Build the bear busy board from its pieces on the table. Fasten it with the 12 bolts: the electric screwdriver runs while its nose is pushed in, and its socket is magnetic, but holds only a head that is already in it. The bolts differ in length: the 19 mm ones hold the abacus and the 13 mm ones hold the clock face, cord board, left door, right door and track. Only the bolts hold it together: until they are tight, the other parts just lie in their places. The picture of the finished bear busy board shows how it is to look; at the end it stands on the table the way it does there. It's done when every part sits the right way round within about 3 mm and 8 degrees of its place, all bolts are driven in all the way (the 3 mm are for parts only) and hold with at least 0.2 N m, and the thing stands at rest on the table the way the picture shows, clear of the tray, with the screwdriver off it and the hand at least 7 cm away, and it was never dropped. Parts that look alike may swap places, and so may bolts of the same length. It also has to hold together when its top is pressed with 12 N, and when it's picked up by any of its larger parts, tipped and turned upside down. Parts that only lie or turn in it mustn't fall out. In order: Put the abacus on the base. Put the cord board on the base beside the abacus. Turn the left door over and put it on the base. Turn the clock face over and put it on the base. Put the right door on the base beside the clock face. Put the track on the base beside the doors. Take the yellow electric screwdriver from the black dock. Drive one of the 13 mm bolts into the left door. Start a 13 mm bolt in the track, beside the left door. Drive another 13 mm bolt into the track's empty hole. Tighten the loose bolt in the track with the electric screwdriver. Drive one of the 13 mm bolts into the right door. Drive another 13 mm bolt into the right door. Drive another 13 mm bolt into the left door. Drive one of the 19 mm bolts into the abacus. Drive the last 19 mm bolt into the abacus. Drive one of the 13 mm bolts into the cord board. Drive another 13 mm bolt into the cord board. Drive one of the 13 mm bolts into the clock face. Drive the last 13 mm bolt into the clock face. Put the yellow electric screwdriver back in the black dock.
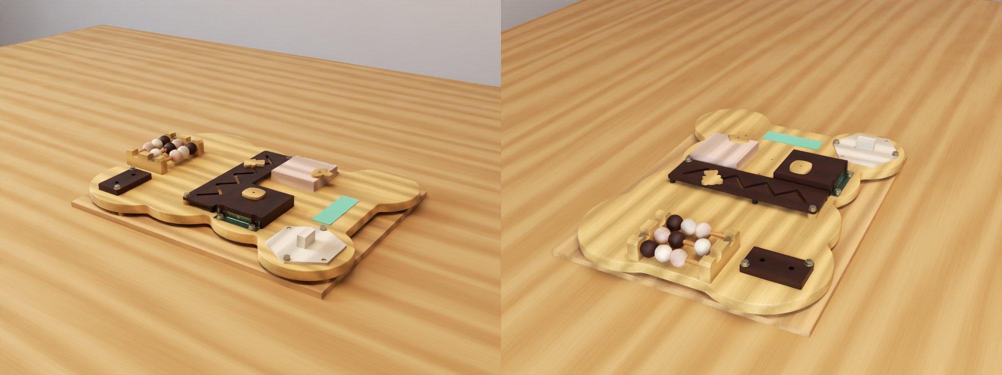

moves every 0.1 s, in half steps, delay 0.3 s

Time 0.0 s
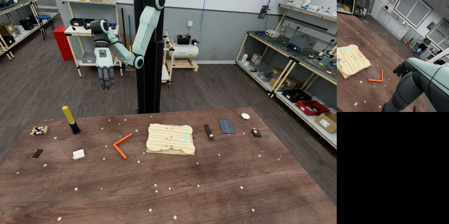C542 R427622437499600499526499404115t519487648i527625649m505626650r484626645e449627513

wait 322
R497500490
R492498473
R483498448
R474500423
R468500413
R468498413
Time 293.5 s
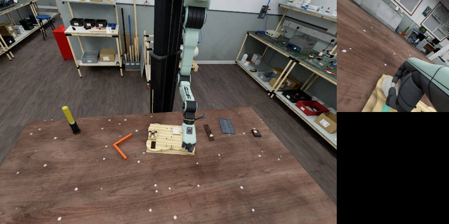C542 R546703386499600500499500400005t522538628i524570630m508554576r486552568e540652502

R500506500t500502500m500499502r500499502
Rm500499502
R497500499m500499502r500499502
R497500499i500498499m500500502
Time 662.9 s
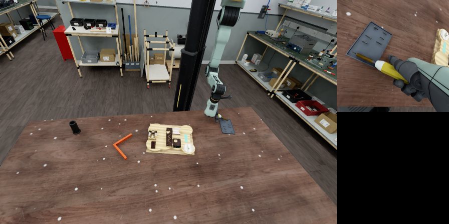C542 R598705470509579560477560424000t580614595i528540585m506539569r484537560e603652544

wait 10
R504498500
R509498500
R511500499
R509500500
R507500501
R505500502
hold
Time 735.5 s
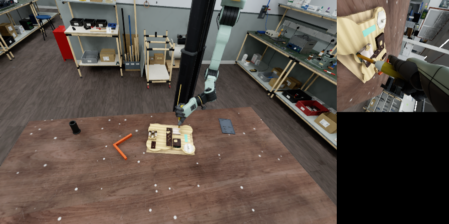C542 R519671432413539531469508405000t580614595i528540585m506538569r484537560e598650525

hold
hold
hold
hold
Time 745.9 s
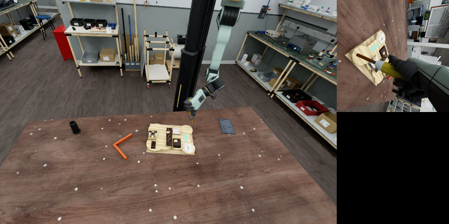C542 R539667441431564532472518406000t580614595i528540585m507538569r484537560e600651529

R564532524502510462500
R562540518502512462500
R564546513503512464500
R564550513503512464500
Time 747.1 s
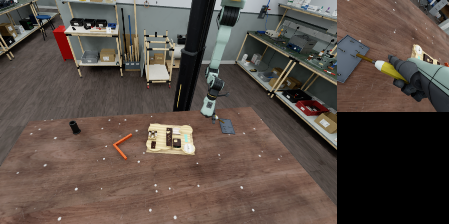C542 R586697453504590544476544413000t580614595i528540585m507538569r484537560e602652537

R504526503498502496500
hold
hold
hold
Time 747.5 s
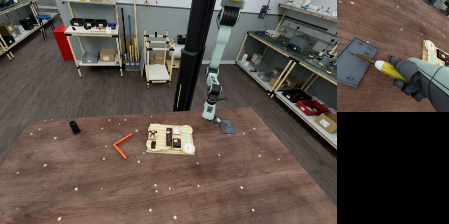C542 R591705454512589544477546414000t580614595i528540585m507538569r484537560e602652539

hold
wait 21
R502502499
R504504500
R507504501
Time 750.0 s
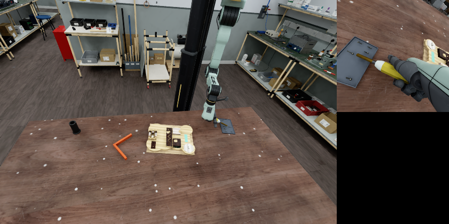C542 R591705454512589544477546414000t580614595i528540585m507538569r484537560e602652539

R509506500
R511508499
R509508500
R507506501
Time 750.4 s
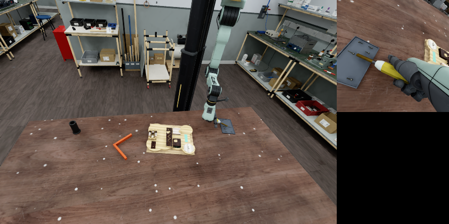C542 R592707454512589544477546414000t580614595i528540585m507538569r484537560e603652540

R506502499
R504500500
R504500500
R504500500498498501500
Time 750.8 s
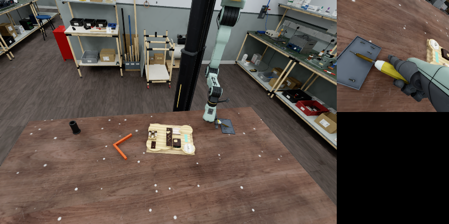C542 R594708454513589544477546414000t580614595i528540585m507538569r484537560e603652540

R505500497
hold
hold
hold
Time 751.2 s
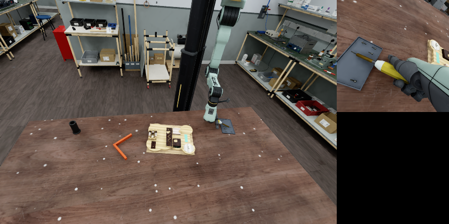C542 R595708454512589543478545414000t580614595i528540585m507538569r484537560e603652540

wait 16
R504498498500498500500
R508498493500496500500
R509498491501496502500
R507498492501496502500
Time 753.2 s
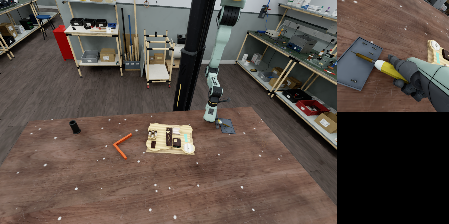C542 R596708454512589543478545413000t580614595i528540585m507538569r484537560e603652540

R504500495
R504500500
hold
hold
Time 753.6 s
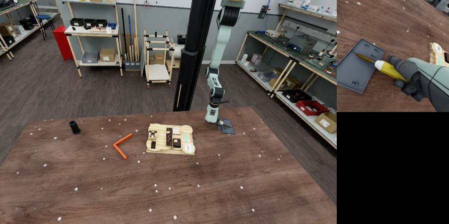C542 R597708452511589544480546413000t580614595i528540585m507538569r484537560e603652538

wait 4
R501498497498498501500
R499498489498494501500
R498498488501492502500
R501496493
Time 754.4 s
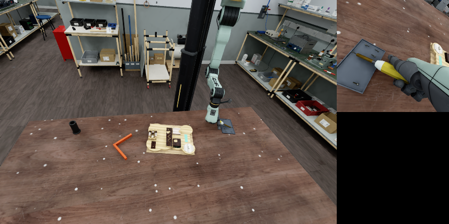C542 R597708452511589544481545413000t580614595i528540585m507538569r484537560e603652538

R504494498
R503494501
R503494501
R503496501
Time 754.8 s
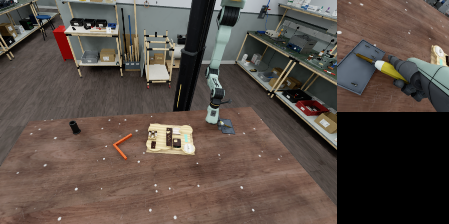C542 R597708450509589545484546413000t580614595i528540585m506538569r484537560e602652536

hold
R500504500
R497504499
R496502500
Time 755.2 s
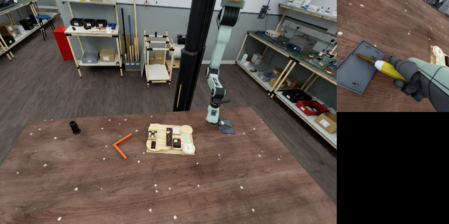C542 R597707450509589545483546413000t580614595i528540585m506538569r484537560e602652536

R495498498
R491494500
R489490501
R489488501
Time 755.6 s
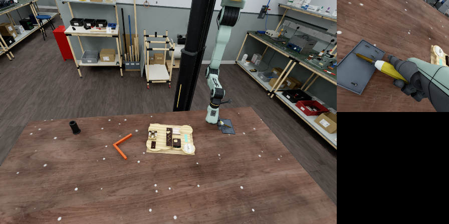C542 R597708450509589545484546413000t580614595i528540585m506538569r484537560e602652536

R491488500
R488490500
R491492500
R496496500
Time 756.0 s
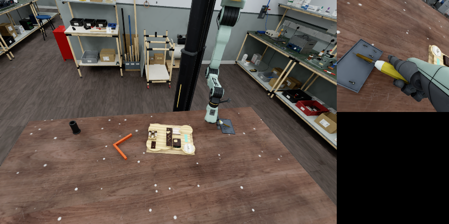C542 R594706451509589545483545413000t580614595i528540585m506538569r484537560e602652536

hold
R500498500
hold
R500498500499500498500
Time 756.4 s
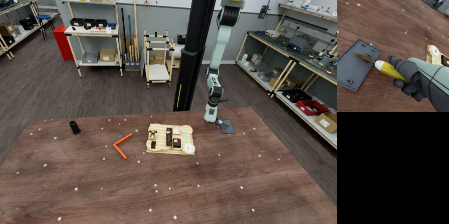C542 R593705451508589545483546413000t580614595i528540585m507538569r484537560e602652535

hold
hold
hold
hold
hold
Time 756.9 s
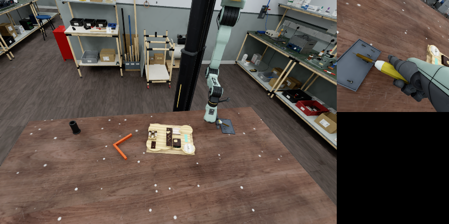C542 R593705451509589545484546413000t580614595i528540585m507538569r484537560e602652535

hold
hold
hold
hold
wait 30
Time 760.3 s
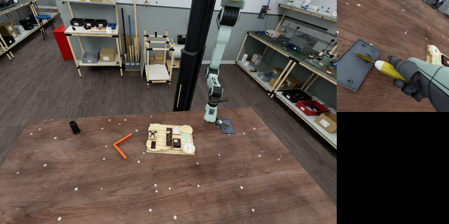C542 R593705451509589545484546413000t580614595i528540585m506538569r484537560e602652535

hold
R500490500
R497474499
R484462495497498504500
R459460488499496510500
R438458482497494515500
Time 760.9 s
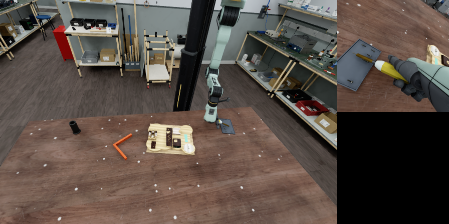C542 R593704451509589545484546413000t580614595i528540585m507538569r484537560e602652535

R422456479496494518500
R415456478497492520500
R413454479498492522500
R414454481496492523500
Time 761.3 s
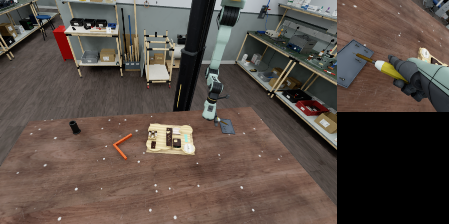C542 R582695448499590543483542411000t580614595i528540585m507538569r484537560e600651530

R414454481496492523500
R412456482496492523500
R413456479495492521500
R415454478495492521500
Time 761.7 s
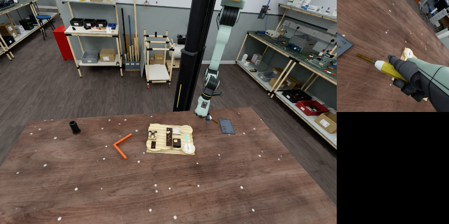C542 R562685443482590541481538409000t580614595i528540585m507538569r484537560e596650523

R416454480496492523500
R417456482496492523500
R418456484495492521500
R417456482495492521500
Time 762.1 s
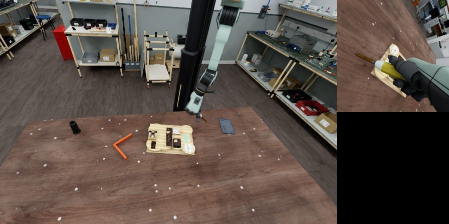C542 R541675439466586537481532407000t580614595i528540585m507538569r484537560e592647517

R414458481496492523500
R415466478496490525500
R413470475495490528500
R415478474494490531500
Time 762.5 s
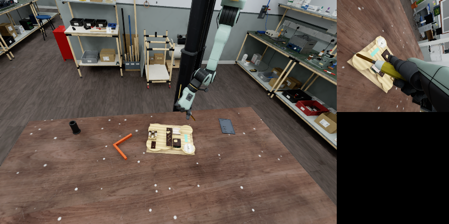C542 R522665435450580533482527406000t580614595i528540585m507538569r484537560e586645512

R415482474492490532500
R415486474493488533500
R415486474493488533500
R417488473492488534500
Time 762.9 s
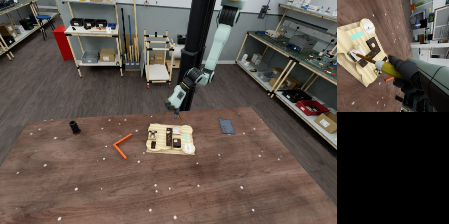C542 R501659429432568527483521404000t580614595i528540585m507538569r484537560e582643510

R417490473492488534500
R427498476493488529500
R452510483495490521500
R475522491497494511500
